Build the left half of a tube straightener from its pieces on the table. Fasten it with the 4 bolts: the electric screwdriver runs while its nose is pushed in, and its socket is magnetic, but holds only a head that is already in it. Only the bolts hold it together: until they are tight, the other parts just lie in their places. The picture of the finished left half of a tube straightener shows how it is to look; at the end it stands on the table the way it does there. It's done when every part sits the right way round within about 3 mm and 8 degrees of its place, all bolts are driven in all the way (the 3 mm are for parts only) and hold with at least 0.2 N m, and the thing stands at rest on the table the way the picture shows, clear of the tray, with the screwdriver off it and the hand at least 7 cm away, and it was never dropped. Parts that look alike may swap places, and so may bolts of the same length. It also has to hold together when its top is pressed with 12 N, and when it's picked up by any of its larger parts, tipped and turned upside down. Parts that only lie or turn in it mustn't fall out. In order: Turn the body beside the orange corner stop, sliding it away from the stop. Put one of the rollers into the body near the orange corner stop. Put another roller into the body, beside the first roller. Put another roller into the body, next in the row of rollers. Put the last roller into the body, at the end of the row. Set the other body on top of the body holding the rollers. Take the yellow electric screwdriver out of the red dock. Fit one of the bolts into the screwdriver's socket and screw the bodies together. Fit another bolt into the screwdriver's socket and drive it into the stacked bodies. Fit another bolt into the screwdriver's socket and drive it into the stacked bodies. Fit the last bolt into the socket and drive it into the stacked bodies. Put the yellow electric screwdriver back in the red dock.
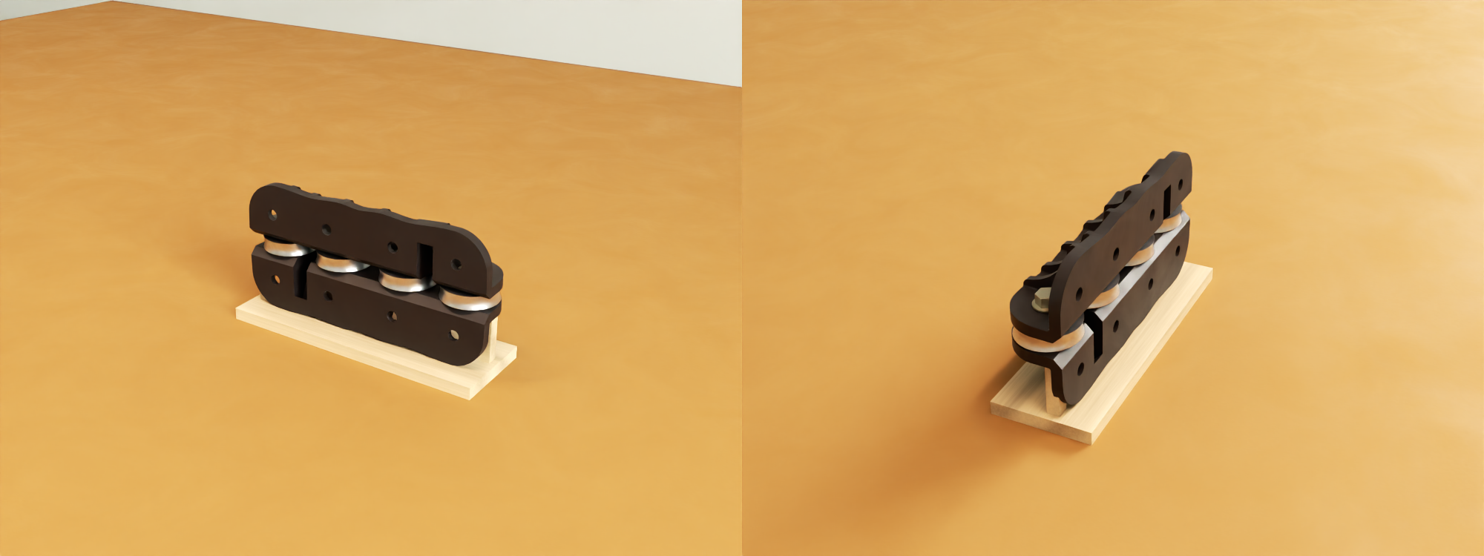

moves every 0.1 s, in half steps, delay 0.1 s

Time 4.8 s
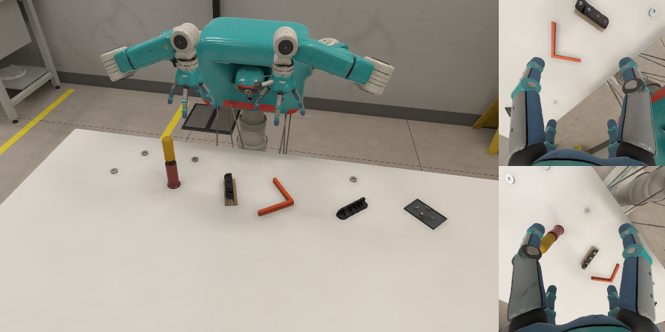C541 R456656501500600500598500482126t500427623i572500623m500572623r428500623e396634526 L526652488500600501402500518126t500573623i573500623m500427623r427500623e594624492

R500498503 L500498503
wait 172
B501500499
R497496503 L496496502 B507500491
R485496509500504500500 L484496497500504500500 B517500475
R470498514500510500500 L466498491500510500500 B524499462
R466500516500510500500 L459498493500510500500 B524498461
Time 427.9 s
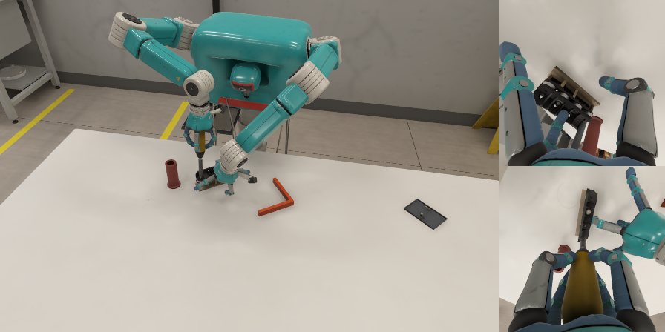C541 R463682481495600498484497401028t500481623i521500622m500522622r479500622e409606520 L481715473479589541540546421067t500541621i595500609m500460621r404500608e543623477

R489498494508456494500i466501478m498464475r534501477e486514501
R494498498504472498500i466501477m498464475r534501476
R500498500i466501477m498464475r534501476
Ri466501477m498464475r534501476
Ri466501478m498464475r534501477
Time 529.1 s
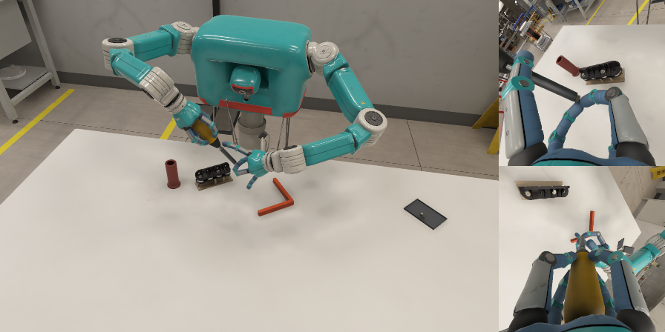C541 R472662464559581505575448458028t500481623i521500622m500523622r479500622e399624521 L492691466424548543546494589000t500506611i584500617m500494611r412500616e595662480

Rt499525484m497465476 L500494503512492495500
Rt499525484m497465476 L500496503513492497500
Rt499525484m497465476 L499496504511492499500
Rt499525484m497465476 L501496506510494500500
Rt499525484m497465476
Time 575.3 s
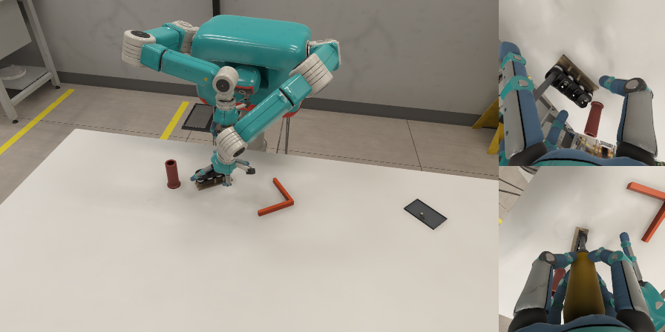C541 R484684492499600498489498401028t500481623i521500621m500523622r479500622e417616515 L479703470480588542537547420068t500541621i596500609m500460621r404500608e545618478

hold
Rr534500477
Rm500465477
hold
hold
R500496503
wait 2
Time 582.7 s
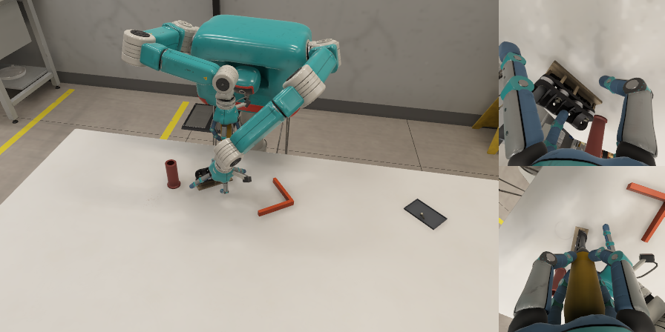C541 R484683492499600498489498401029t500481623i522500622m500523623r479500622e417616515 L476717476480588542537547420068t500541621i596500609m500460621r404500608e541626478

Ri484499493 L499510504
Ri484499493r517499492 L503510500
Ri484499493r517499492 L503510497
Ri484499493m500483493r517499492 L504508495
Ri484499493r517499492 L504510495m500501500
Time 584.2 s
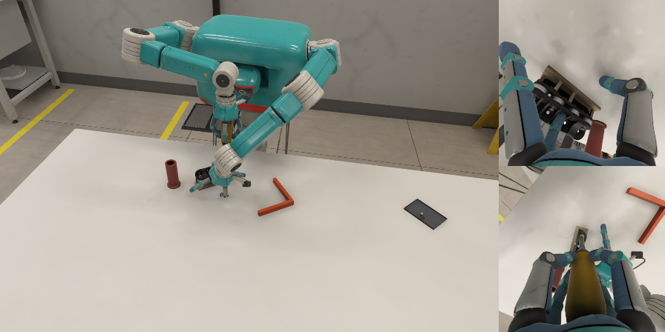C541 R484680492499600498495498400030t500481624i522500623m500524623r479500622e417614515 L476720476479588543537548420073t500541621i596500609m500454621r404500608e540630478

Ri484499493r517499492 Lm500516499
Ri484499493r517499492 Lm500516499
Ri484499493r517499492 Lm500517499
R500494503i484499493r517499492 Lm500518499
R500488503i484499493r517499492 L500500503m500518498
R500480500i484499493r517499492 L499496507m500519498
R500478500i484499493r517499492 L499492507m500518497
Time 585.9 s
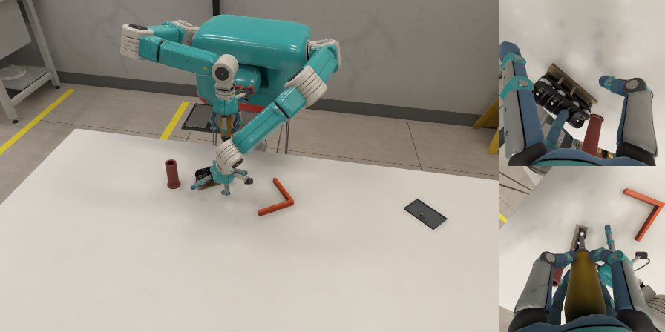C541 R483675492499600498495498400030t500481624i522500622m500523623r479500622e416612516 L478715473480588542537547420067t500541621i596500609m500461621r404500608e542626477

Ri484499493m501483493r517499492
Ri484499493m501483493r517499492
Ri484499493m501483493r517499493
Ri484499493m501483493r517499493
Ri484499493m501483493r517499492
Ri484499493m501483493r517499492
Ri484499493m501483493r517499492
Ri484499493m501483493r517499492
Ri484499493m501483493r517499492
Ri484499493m501483493r517499492
Ri484499493m501483493r517499492
Ri484499493m501483493r517499492
Ri484499493m501483493r517499492
Ri484499493m501483493r517499492
Ri484499493m501483493r517499492
Ri484499493m501483493r517499492
Ri484499493m501483493r517499492
Ri484499493m501483493r517499492
Ri484499493m501483493r517499492
Ri484499493m501483493r517499492
Ri484499493m501483493r517499492
Ri484499493m501483493r517499492
Ri484499493m501483493r517499492
Ri484499493m501483493r517499492
Ri484499493m501483493r517499492
Ri484499493m501483493r517499492
Ri484499493m501483493r517499492
Ri484499493m501483493r517499492
Ri484499493m501483493r517499492
Ri484499493m501483493r517499492
Ri484499493m501483493r517499492
Ri484499493m501483493r517499492
Ri484499493m501483493r517499492
Ri484499493m501483493r517499492
Ri484499493m501483493r517499492
Ri484499493m501483493r517499492
Ri484499493m501483493r517499492
Ri484499493m501483493r517499492
Ri484499493m501483493r517499492
Ri484499493m501483493r517499492
Ri484499493m502483493r517499492
Ri484498493m502483493r517499492
Ri484498493m502483493r517499492
Ri484498493m502483493r517499492
Ri484498493m502483493r517498492
Ri484498493m502483493r517498492
Ri484498493m502483493r517498492
Rt500512494i483498492m502482492r518498491
R500484500498496499500t500520489i473499485m501472485r528499483e499488504 L505486494
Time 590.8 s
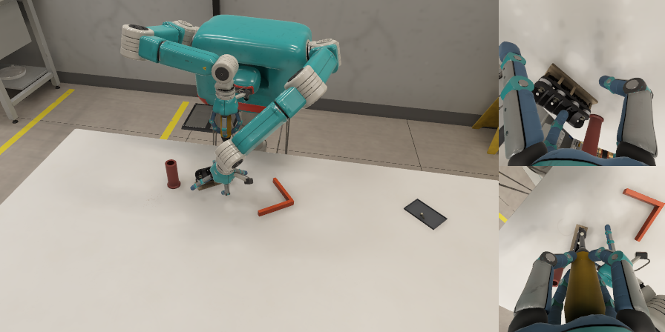C541 R483675492499600498495498400030t500481624i522500622m500524623r479500623e416612516 L478715473480588542537547420068t500541621i596500609m500460621r404500608e542626477

R496470499495494496500t500526484i466499477m501464477r535499475 L511470480500498500500t500499498m500501498
R489468494492486491500i465499476m501464476r535499474 L536464472498494499500t500495495m500505495
R482478488489478486500i466499476m501464476r535499475 L565468471498488496500t500495495m500506494
R477488484486474483500i466499476m501465476r534499475 L590478475497482495500t500489492m500511492
R477492484485474480500i466499476m501465476r534499475 L600488481496480492500t500491497i500500499m500505500r501500501e571450496
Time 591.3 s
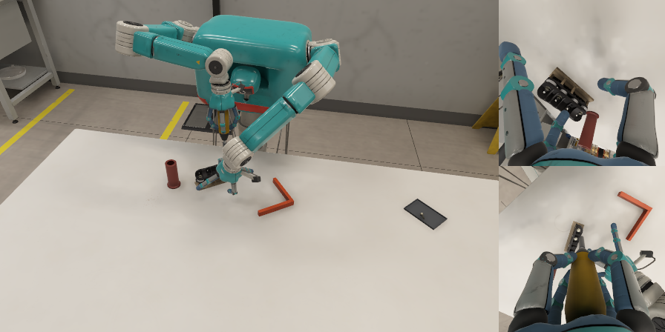C541 R481670490506600493504493400028t500481623i521500622m500523623r479500622e411610519 L486710467479589541541546421059t500537617i596500609m500464617r404500608e549621476

R479492485485474480500i466499477m501465477r534499475 L604496487496478492500t500491498i498500502m500512498r502500502
R477494487487474481500i466499477m501465477r534499475 L604496490496478492500t500489496i496500503m500517494r504500503
R479496485486474483500i466499477m501465477r534499476 L604496490496478492500t500490495i495500504m500519490r505500504e587478501
R479496485484474482500i466499477m501465477r534499476 L605498488496478492500t500488491i494500505m500521482r505500504e598494503
R480496484485474480500i466499477m501465477r534499476 L605500488495478491500t500491492i495500504m500512489r505500504e597498507
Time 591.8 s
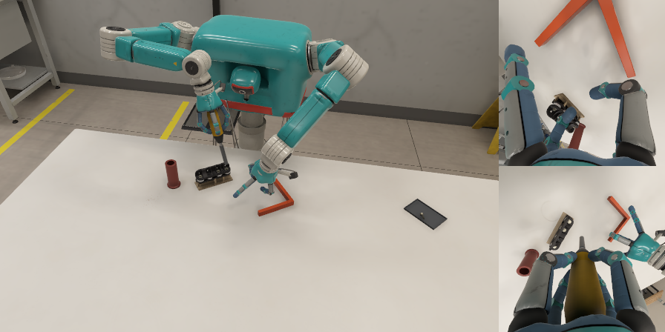C541 R476670485526595484526477406028t500481623i521500622m500523623r479500622e396616524 L513708462478592533560539430025t500521611i591500613m500483610r407500611e570610475

R478496482487474481500i466499477m501465477r534499476 L603498488495478491500t500484491i494500504m500516490r505500504e595502516
R477494484485474480500i466499477m501465477r534499476 L600496489496478492500t500488496i496500503m500509499r506500504e592504521
R477498484485474480500i466499477m501465477r534499476 L601500490496478492500t500492499m500506501r506500504e591508525
R478494482484474482500i466499477m501465477r534499476 L600494489496478492500t500494500i497500502m500507500r506500503e585506528
R479498485486474483500i466499477m502465477r534499476 L604498490496478492500t500506507i511500491m500490509r491500493e581510533
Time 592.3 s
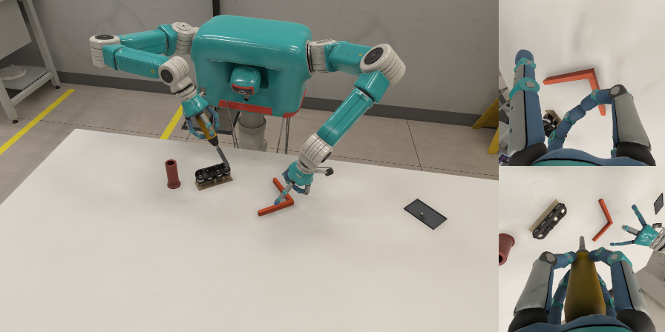C541 R470669480547586480542459419028t500481623i521500622m500523623r479500622e385626531 L541709458479595524576532443000t500508605i585500617m500497602r415500616e596611480

R480496484487472481500i466499477m502465477r534499476 L603498488496478492500e579512539
R478496482485472480500i466499477m502465477r534499476 L604498490495478491500m500490507r490500493
R478496482485474480500i466499477m502465477r534499476 L603498488495478491500e561508542
R479496485484474482500i466499477m502465477r534499476 L603498488496478492500t500501500r497500498e560514544
R479498485484474482500i466499477m502465477r534499476 L604498490496478492500
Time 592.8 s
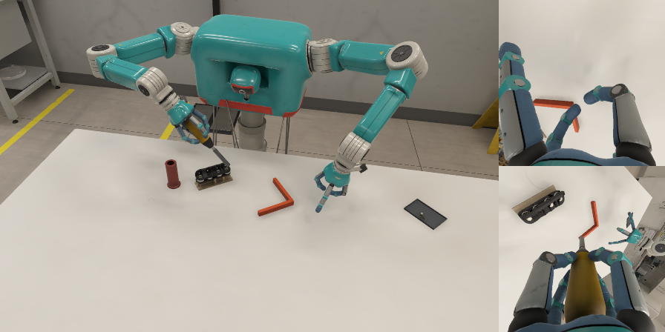C541 R465669475566574484551441437028t500481623i521500622m500523622r479500622e380637535 L569709455482597516588523459012t500513611i595500609m500488611r407500611e616613490

R480496484485474480500i466499477m502465477r534499476 L603496488496478492500r498500498
R477498484487474481500i466499477m502465477r534499476 L600496489496478492500r499500499
R478496482486472483500i466498477m502465477r534499476 L603498488495478491500
R480496484484472482500i466498477m502465477r534499476 L604498490495478491500e533510535
R480496484487474481500i466498477m502465477r534498476 L603496488496478492500
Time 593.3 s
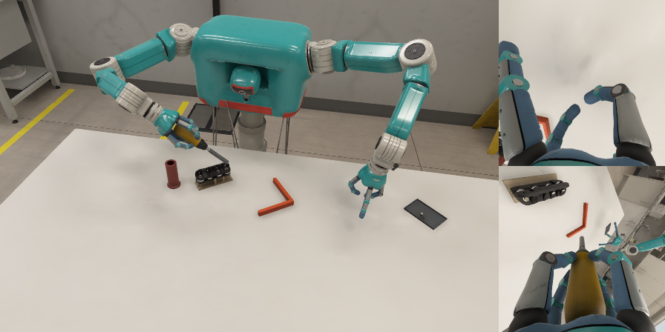C541 R459670470580559493552425459028t500481623i521500622m500523622r479500622e380648536 L597709451487599510596515478013t500514611i596500608m500487611r404500609e628615501

R486496489490484487500i466498477m502465477r534498476 L603496488496478492500
R495496496i466498477m502465477r534498476 L604498487495478491500
Ri466498477m502465477r534498476 L605498488495478491500
Ri466498477m502465477r534498476 L603498488495478493500
Ri466498477m502465477r534498476 L599500490495478493500
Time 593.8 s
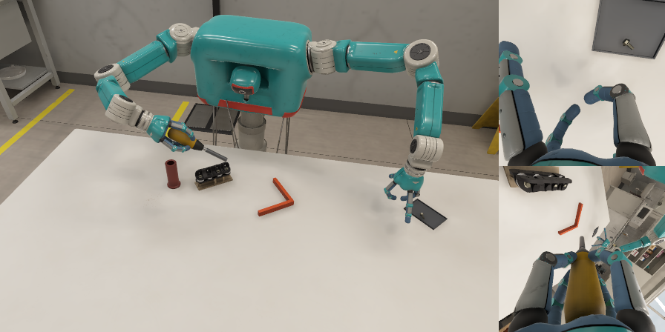C541 R456670468586551500549418471028t500481623i521500622m500523622r479500622e383653534 L625709447493600503600507498013t500514611i596500608m500487611r404500608e633618507

Ri466498477m502465477r534498476 L591504489496480492500
Ri466498477m502465477r534498476 L573514493496484492500
R500494503500498500500i466498476m502465477r534498476 L551528495497490495500
Ri466498476m502465477r534498476 L525534497498494499500
Ri466498476m502465477r534498476 L510530500
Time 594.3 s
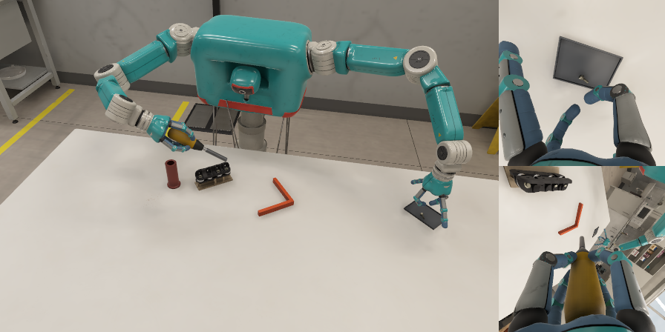C541 R456670468586551500549418471028t500481623i521500622m500523622r479500622e383653534 L646713444498600499599502514013t500514611i596500608m500487611r404500608e633622505

Ri466498477m502465477r534498476 L502516501
Ri466498477m502465477r534498476 L500504503
Ri466498477m502465477r534498476
Ri466498476m502465477r534498476
Ri466498476m502465477r534498476
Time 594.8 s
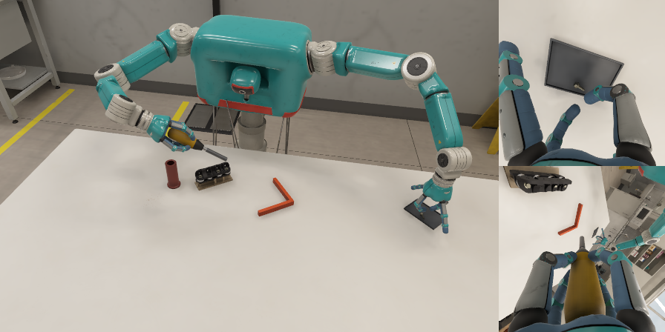C541 R456670468586551500549418471028t500481623i521500622m500523622r479500622e383653534 L648718444498600499599502515013t500514611i596500608m500487611r404500608e633625503

Ri466498476m502465477r534498476
Ri466498477m502465477r534498476
Ri466498476m502465477r534498476
Ri466498476m502465477r534498476
Ri466498476m502465477r534498476
Ri466498476m502465477r534498476
Ri466498476m502465477r534498476
Ri466498476m502465477r534498476
Ri466498476m502465477r534498476
Ri466498476m502465477r534498476
Ri466498476m502465477r534498476
Ri466498476m502465477r534498476
Ri466498476m502465477r534498476
Ri466498476m502465477r534498476
Ri466498476m502465477r534498476
Ri466498476m502465477r534498476
Ri466498476m502465477r534498476
Ri466498476m502465477r534498476
Ri466498476m502465477r534498476
Ri466498476m502465477r534498476
Ri466498476m502465477r534498476
Ri466498476m502465477r534498476
Ri466498476m502465477r534498476
Ri466498476m502465477r534498476
Ri466498476m502465477r534498476
Ri466498476m502465477r534498476
Ri466498476m502465477r534498476
Ri466498476m502465477r534498476
Ri466498476m502465477r534498476
Ri466498476m502465477r534498476
Ri466498476m502465477r534498476
Ri466498476m502465477r534498476
Ri466498476m502465477r534498476 L500500503
Ri466498476m502465477r534498476 L500504503
Ri466498476m502465477r534498476 L500506503
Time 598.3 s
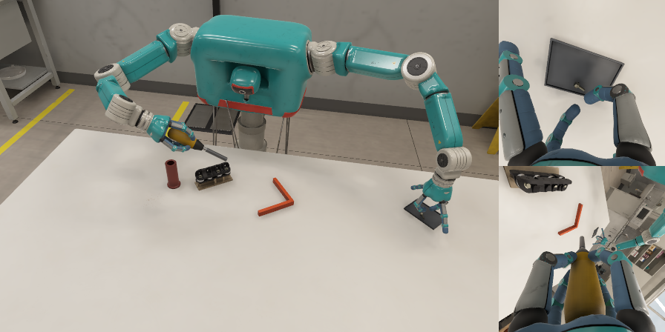C541 R456670468586551500549418471028t500481623i521500622m500523622r479500622e383653534 L648719444498600499599502515013t500514611i596500608m500487611r404500608e633625503

Ri466498476m502465477r534498476 L500506503
Ri466498476m502465477r534498476 L502506504500502500500
Rt501526484i465498476m502465478r534498477 L502506504
Ri465498476m502465478r534498477 L500506503
Ri465498476m502465478r534498477 L500506503
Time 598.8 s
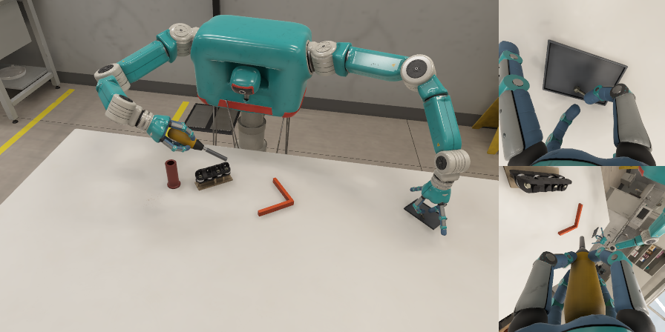C541 R456670468586551500549418471028t500481623i521500622m500523623r479500622e383653534 L648721445498600500599502514013t500514611i596500608m500487611r404500608e632627503

Ri465498476m502465478r534498477 L503506503
Ri465498476m502465478r534498477 L503508503
Ri465498476m502465478r534498477 L500508503498502499500
Ri465498476m502465478r534498477 L500506503
Ri465498476m502465478r534498477 L500506503500500500500
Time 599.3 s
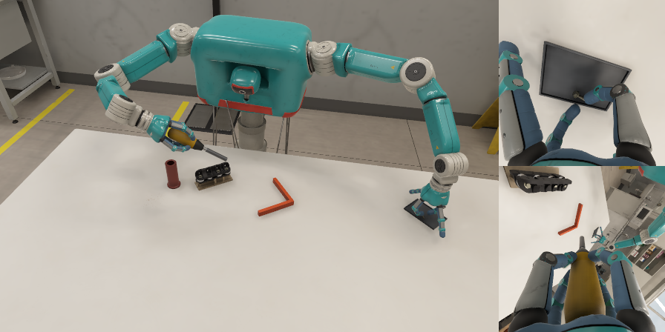C541 R456670468586551500549418471028t500481623i521500622m500523623r479500622e383653534 L648724445499600499599502514013t500514611i596500608m500487611r404500608e632628502

Ri465498476m502465478r534498477 L500506503
Ri465498476m502465478r534498477 L502506501
Ri465498476m502465478r534498477 L502504501
Ri465498476m502465478r534498477 L502502501
Ri465498476m502465478r534498477 L503500503
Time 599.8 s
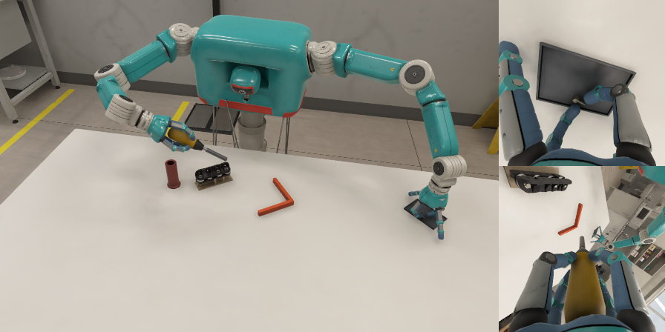C541 R456670468586551500549418471028t500481623i521500622m500523623r479500622e383653534 L648727445499600499599502514013t500514611i596500608m500487611r404500608e632630501

Ri465498476m502465478r534498477 L503500503
Ri465498476m502465478r534498477 L506498502
Ri465498476m502465478r534498477 L506498502
Ri465498476m502465478r534498477 L506498502
Ri465498476m502465478r534498477 L505498504
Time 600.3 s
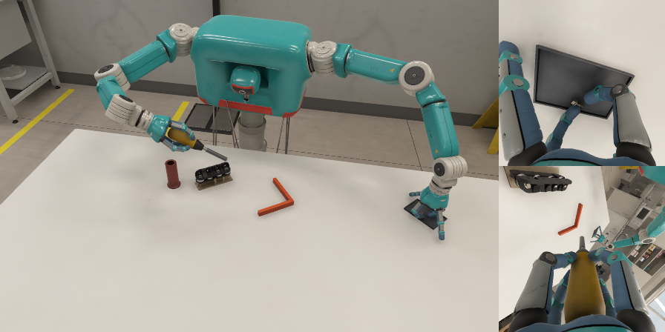C541 R456670468586551500549418471028t500481623i521500622m500523623r479500622e383653534 L649728445499600499599501514013t500514611i596500608m500487611r404500608e632631501

Ri465498476m502465478r534498477 L505498504
Ri465498476m502465478r534498477 L506498502
Ri465498476m502465478r534498477 L504498501
Ri465498476m502465478r534498477 L502500501
Ri465498476m502465478r534498477 L499500502
